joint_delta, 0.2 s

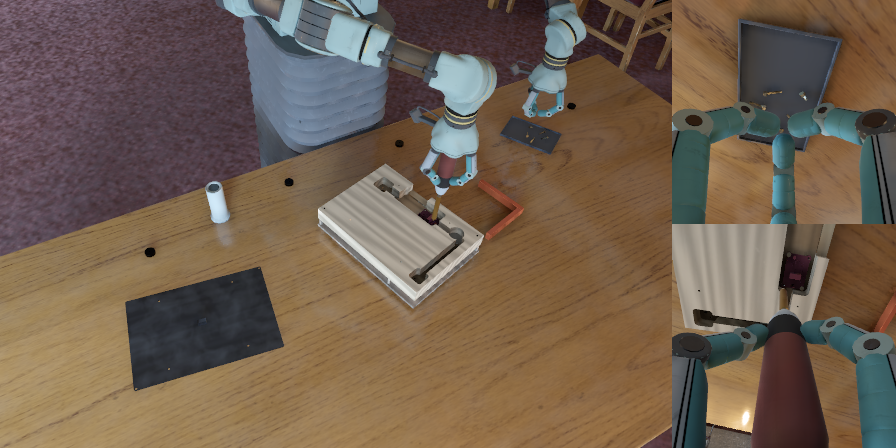R joints 103 -4 -116 44 -90 97 108, 624 8 217, 0 1 -100, 9 100 1, 26, tips 0 -22 144, 22 11 146, -14 9 143. L joints 95 76 -118 99 -111 74 162, 421 476 65, 6 -7 -100, -94 34 -8, 9, tips 0 12 132, 11 -6 133, -11 -6 132. Torso joints 351. Base. Camera 1208 -554 1002, -56 30 -77, 45 89 1

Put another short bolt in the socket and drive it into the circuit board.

R499503501507499496506485t498523488i471481479m526486481 L495493500485476526591501t500500500i500500500m500500500 B500500500
